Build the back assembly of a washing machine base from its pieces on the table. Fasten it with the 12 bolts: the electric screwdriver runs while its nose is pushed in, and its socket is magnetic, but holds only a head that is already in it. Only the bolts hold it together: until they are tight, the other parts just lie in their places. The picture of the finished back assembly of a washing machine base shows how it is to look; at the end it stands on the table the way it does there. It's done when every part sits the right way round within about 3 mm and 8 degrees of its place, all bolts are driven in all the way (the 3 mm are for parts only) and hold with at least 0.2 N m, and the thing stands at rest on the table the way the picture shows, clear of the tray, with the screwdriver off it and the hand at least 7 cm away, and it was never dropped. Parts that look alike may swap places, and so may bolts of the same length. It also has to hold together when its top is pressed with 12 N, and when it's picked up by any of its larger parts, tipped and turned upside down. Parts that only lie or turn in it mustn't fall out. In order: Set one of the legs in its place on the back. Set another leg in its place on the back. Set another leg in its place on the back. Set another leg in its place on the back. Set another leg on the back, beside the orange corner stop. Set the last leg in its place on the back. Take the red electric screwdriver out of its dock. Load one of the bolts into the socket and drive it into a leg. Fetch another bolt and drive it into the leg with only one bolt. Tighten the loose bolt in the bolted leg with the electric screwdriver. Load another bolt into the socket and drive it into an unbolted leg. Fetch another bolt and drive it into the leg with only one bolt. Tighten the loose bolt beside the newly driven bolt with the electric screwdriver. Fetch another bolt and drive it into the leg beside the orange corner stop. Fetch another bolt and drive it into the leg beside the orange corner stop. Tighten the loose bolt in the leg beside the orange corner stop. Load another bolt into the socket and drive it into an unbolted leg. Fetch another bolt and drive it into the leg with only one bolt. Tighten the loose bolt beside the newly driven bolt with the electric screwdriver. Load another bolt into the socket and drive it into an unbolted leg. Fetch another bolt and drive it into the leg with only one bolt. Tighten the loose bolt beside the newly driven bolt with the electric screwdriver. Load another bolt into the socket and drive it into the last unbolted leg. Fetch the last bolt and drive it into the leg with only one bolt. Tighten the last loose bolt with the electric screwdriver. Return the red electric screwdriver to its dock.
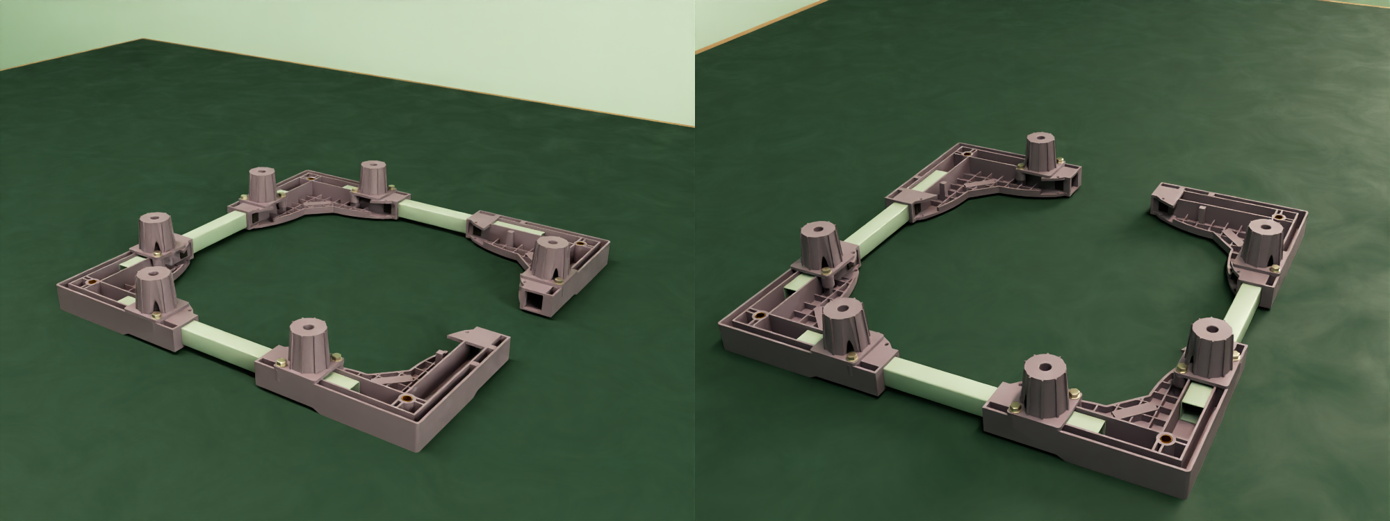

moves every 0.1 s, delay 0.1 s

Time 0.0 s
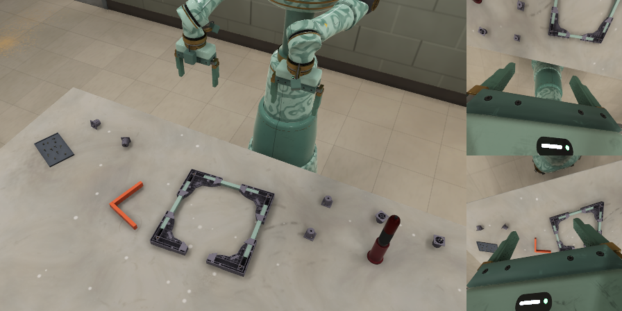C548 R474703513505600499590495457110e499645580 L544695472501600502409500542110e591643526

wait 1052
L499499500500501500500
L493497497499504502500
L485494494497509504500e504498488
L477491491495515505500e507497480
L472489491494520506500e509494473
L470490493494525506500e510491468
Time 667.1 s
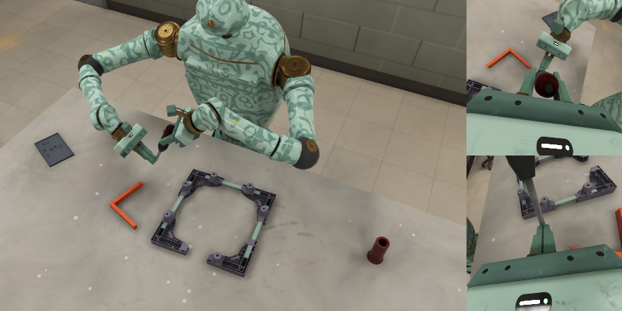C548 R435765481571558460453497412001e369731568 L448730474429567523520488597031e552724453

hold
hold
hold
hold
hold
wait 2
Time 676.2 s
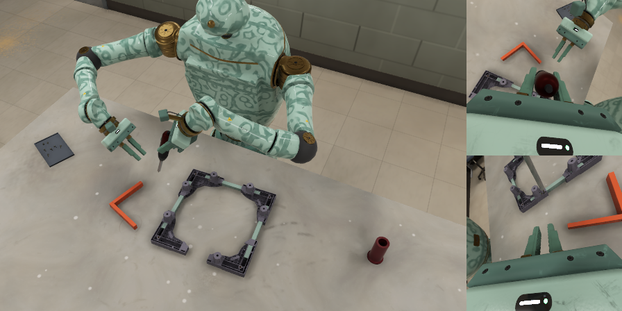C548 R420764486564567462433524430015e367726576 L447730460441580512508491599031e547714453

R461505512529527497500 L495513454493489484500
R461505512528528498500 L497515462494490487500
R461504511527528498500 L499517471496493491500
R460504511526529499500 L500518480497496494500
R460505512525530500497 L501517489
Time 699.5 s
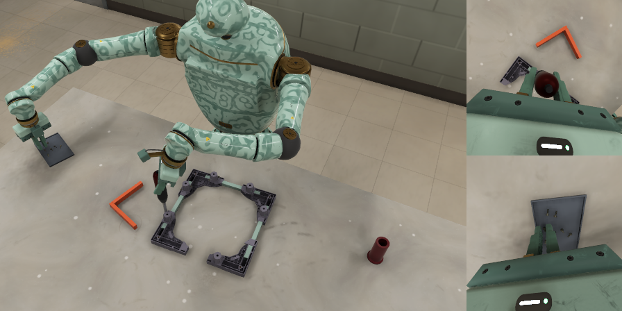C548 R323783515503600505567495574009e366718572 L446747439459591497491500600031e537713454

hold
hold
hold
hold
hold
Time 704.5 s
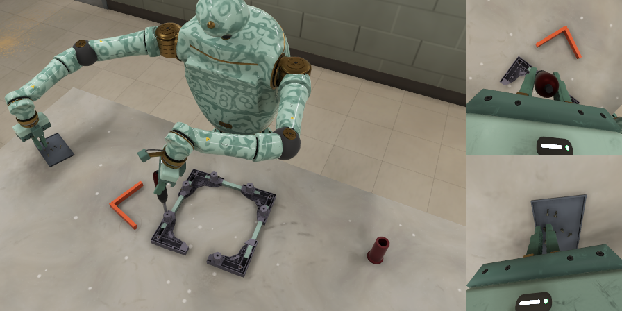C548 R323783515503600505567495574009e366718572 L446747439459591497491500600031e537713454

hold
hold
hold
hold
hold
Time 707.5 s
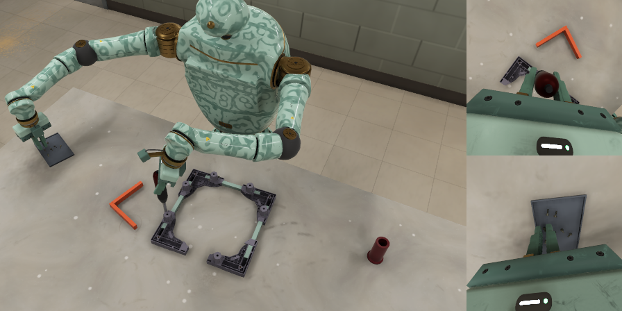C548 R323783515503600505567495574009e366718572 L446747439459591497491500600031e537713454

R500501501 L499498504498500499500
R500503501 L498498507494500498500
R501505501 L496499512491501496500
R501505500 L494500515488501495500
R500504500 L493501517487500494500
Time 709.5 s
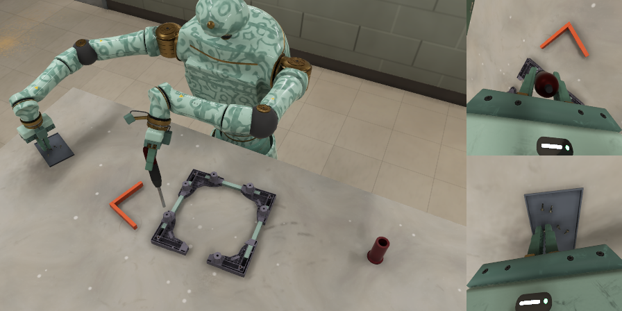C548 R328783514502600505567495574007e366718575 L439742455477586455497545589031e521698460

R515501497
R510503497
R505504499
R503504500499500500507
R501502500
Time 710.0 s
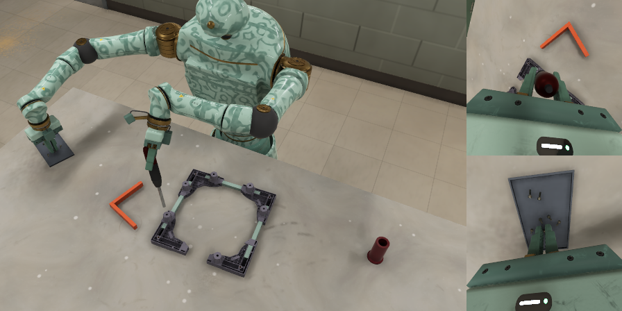C548 R334785512502600505568495574007e366719576 L439742455477586455497545589031e521698460

R500500500500500500500
hold
hold
hold
hold
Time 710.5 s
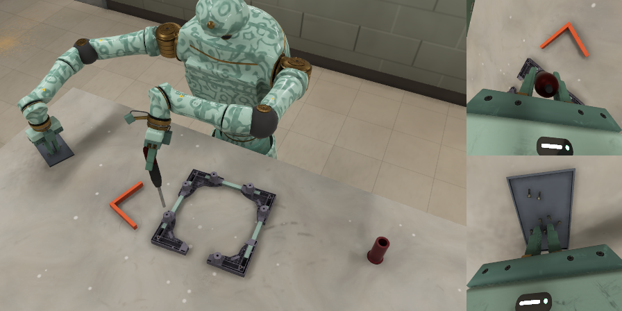C548 R334785512502600505568495574014e366719576 L439742455477586455497545589031e521698460

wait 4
R500498501
R501496500
R504494498
R506493496500500500495
R507494494
R506496494
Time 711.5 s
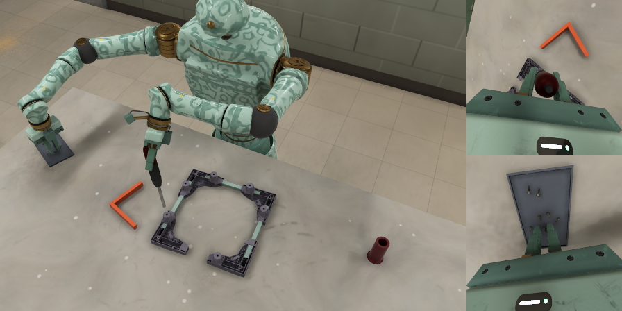C548 R335783511502600505568495574007e366719576 L439742455477586455497545589031e521698460

hold
hold
hold
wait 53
R501500500
R501501501500502500500
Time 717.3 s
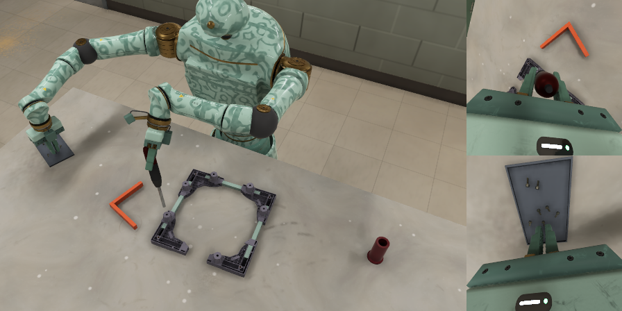C548 R336783510503600505568495574007e366719575 L439742455477586455497545589031e521698460

R501504501500503500500
R501506500500504500500
R501506500500504500500
R501505500
R501503501
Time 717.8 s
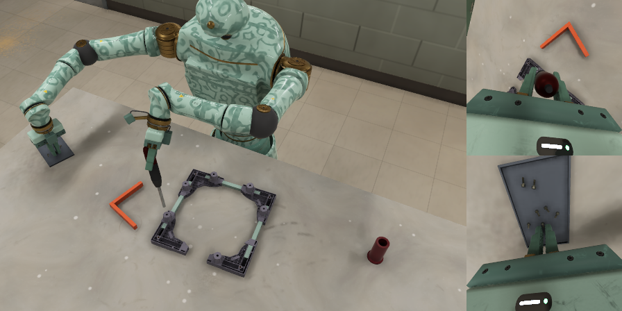C548 R336786509503600505572495570007e366720574 L439742455477586455497545589031e521698460

R501502501
hold
hold
R500500501500500500493
hold
hold
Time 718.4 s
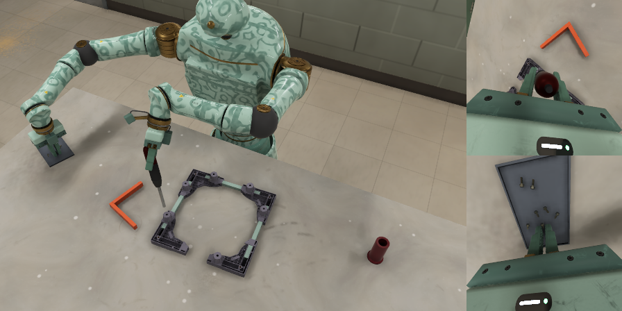C548 R337786509503600504572495570002e366720575 L439742455477586455497545589031e521698460

hold
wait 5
R500499500
R500498500
R500494500
R501488501
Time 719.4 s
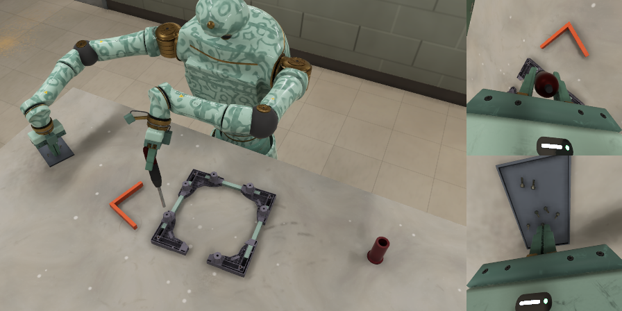C548 R336786509503600505572495570002e366720575 L439742455477586455497545589031e521698460

R501482501
R501480501
R501482500
R501487500
R500492500
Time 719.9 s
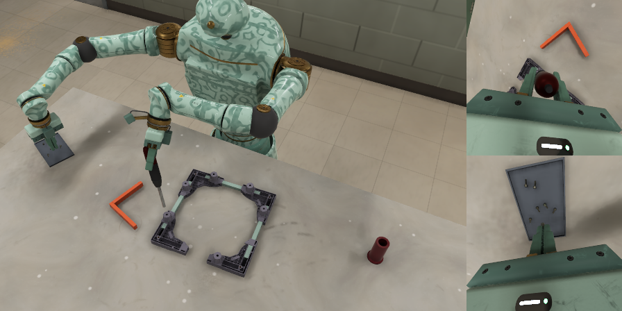C548 R337777509503600504572495570002e366717576 L439742455477586455497545589031e521698460

hold
hold
hold
hold
hold
hold
hold
R501499501
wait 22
R501499500499499500500
R504498497499495500500 L501497502501500501500
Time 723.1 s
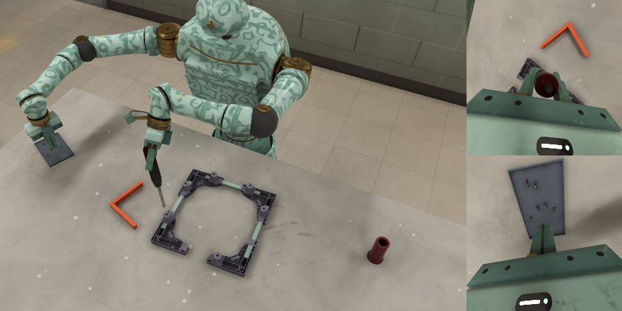C548 R337777509503600504572495570002e366716576 L439742455477586455497545589031e521698460

R509497494498490499500 L502496503502501502500
R516496489497482498500e500495498 L503494504503502503500
R522495485495474498500 L504492505504503505500
R529494480493467497500 L505491507506503506500
R534495478492462497500 L506490508507504506500
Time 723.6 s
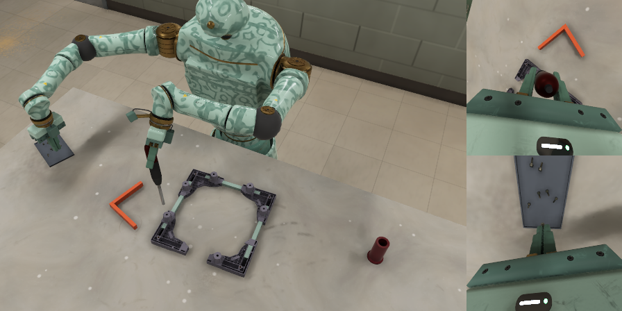C548 R344775504505600500547498588002e366715575 L440740457471587461497540592031e526699458

R536496478491460497500 L506490508507504506500
R537496480490460498500 L506490508507504507500
R538495481489461498500 L506490508507504507500
R539494482488461498500 L505490508507504507500
R541495483487461498500 L505490508507504506500
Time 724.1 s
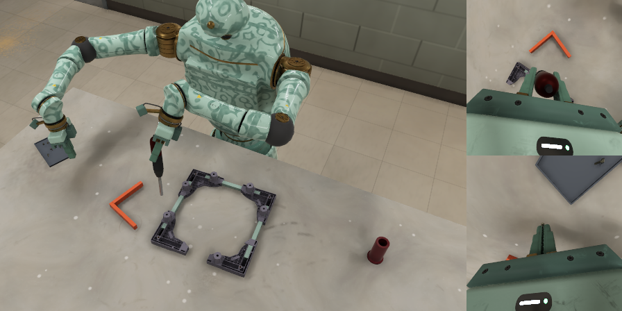C548 R363773493513599489477514596002e366716573 L442735461458587475500527596031e534703455

R542496485486462499500 L506490508507504506500
R544495486485462499500 L506490508507504506500
R544494487484462499500 L506490508507504507500
R543494488483462499500 L506489508507504507500
R543495490481463500500 L506490509507504506500
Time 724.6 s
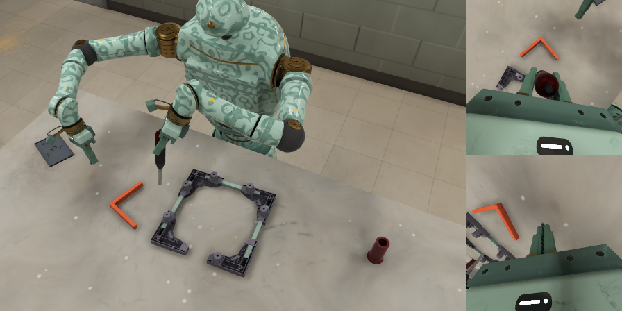C548 R385771485526594477423535553002e366719571 L445731464447584490505515599031e542707453

R542495492480464500500 L506489509507504506500
R542495494479465500500 L506489509508504506500
R542495495478466500500 L506489508508504506500
R542495497477466501500e502506499 L506490507507504506500
R541495498475467501500 L506490508507504506500
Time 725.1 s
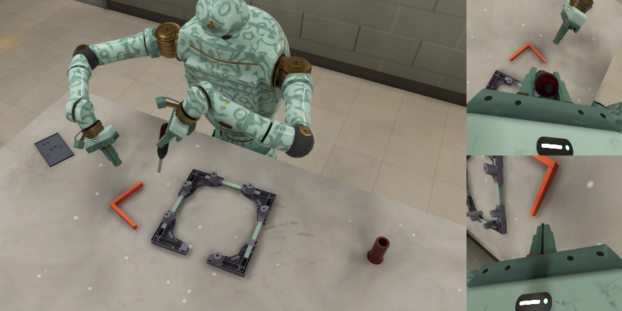C548 R408769481544583466410540481002e367723570 L448726468438578505511502599031e548711452

R542494500474468501500 L506489508507504506500
R542495501473469501500 L506491508507504506500
R539494502473471501500 L505493507507504506500
R534495503475475501500 L502497507506503505500
R528495503479480500500 L499502507504502503500
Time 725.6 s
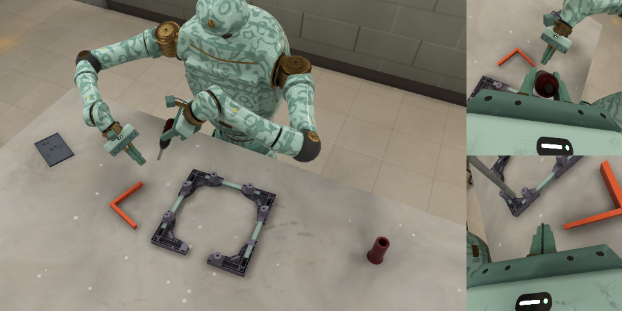C548 R429766481563567461437514423002e369729569 L450722472431569519518491598031e553717453

R519496502484486500500 L497507506502501502500
R512497502490491500500 L496510504
R505497501495496500500 L497509503501500501500
R502499501 L498505502
L499502502
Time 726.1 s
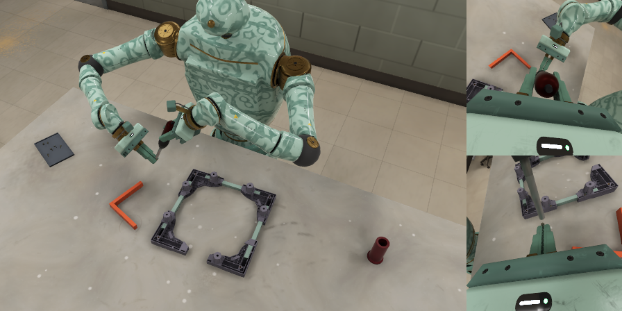C548 R436764482570559460453496412002e369732568 L448727474429567523520488597031e552721453

hold
hold
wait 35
L501499501
L502501501
L503502501
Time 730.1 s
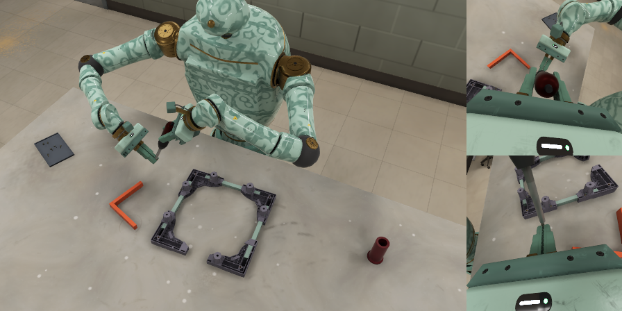C548 R436765482570559460453496412002e369732568 L448728475429567523520488597031e552721453

R500498501 L503502501
hold
L501500501
L500501501
L500501501
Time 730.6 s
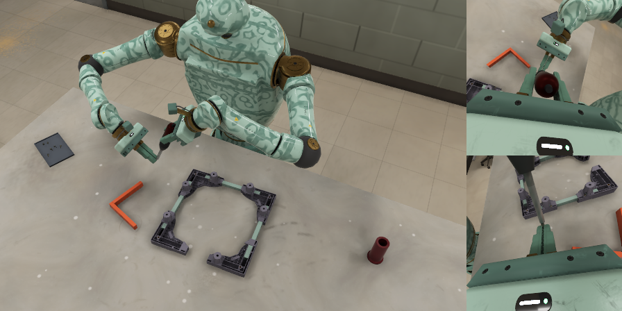C548 R436764482570559460453496412002e369732569 L449729475429567522520488597031e553722453

L501500501
hold
L500499502
hold
hold
L500499501
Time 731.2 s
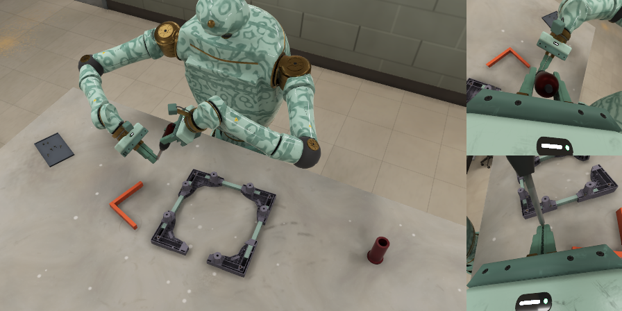C548 R436764482570559460453496412002e369732569 L449729475429567522520488597031e553722453

L499500500
hold
L500501500
L500501501
L500503502
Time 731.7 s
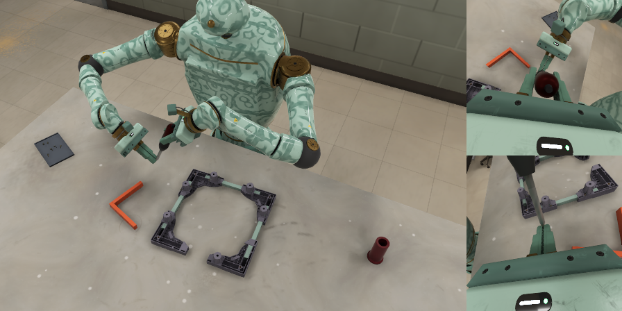C548 R436765482570559460453496412002e369732569 L449730475429567523520488597031e553723453

R501498500 L498505503
L498506503
L498505502
hold
L500500501
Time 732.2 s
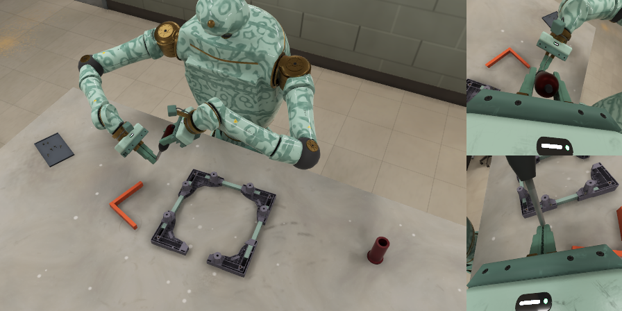C548 R436765482570560460453497412002e369732568 L448731475429566523520488597031e553724453

L502497501
L502497501
hold
L500499500
hold
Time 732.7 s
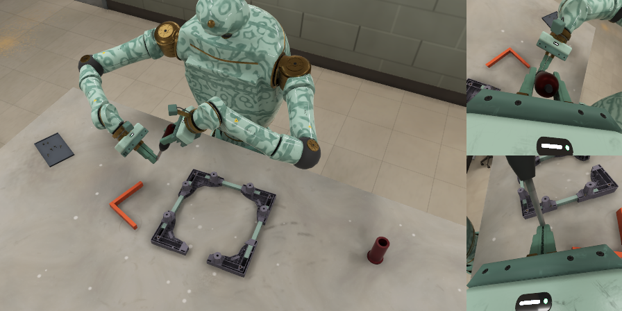C548 R436764482570559460453496412002e369732568 L448730475429566522520488597031e553723453

L501499501
hold
hold
hold
hold
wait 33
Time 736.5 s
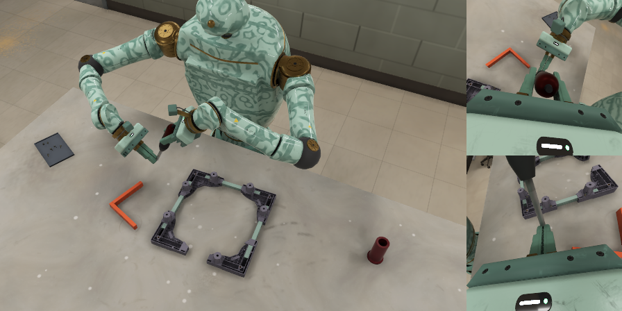C548 R436764482570559460453496412002e369732568 L448730475429566522520488597031e553723453

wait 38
R500499501500500500514
R500500501500500500513
hold
hold
R501499500
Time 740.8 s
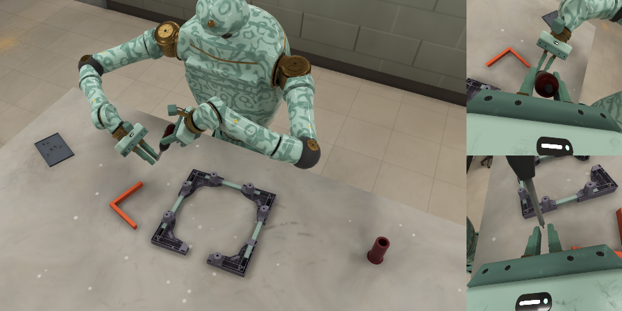C548 R436765482570559460453496412015e369732569 L449730475429567523520488597031e553723453

R500498501
R498497501 L501497500
R494497503502501500500 L501495498500500500500
R488496505504503499500 L503493494499500499500
R482496508509508498500 L504493485499498496500
R476497510516513498500 L504496474498496494500
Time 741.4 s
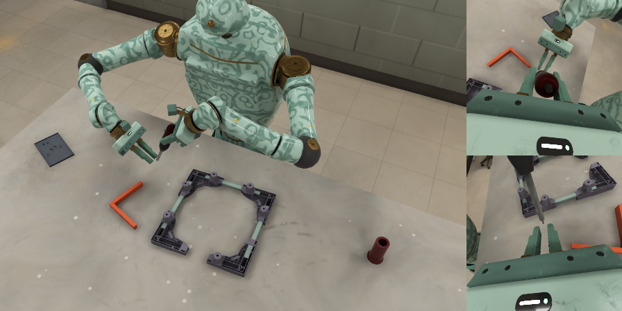C548 R432763483569560460450501413015e368730571 L449729473430568522520489597031e553720453

R471500511522518497500 L502500462497494491500
R469502511526522496500 L501505452496493488500
R469504512528525496500 L500506446495492487500
R469505512529527496500 L501507444495490487500
R468505513528528497500 L501508446495490487500
